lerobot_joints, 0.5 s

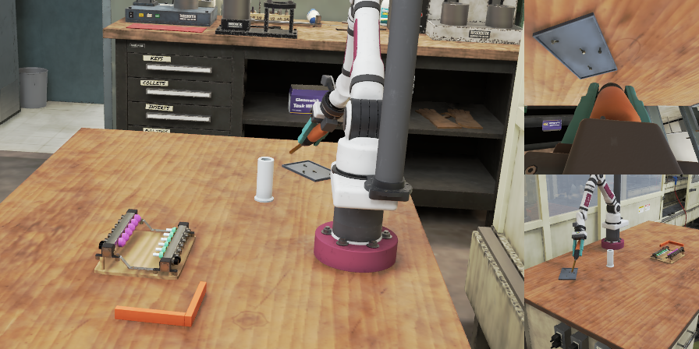R joints 88 33 119 110 25 49, 97 -482 108, 35 -56 -75, 93 32 19, 32. Camera 150 1472 652, 3 -95 -31, -100 -5 5
{"j1.pos": 88.0, "j2.pos": 33.3, "j3.pos": 119.0, "j4.pos": 109.7, "j5.pos": 24.7, "j6.pos": 49.3, "grip.pos": 40}

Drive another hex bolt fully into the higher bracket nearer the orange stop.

{"j1.pos": 78.5, "j2.pos": 25.0, "j3.pos": 116.8, "j4.pos": 56.3, "j5.pos": 26.4, "j6.pos": 85.5, "grip.pos": 0}
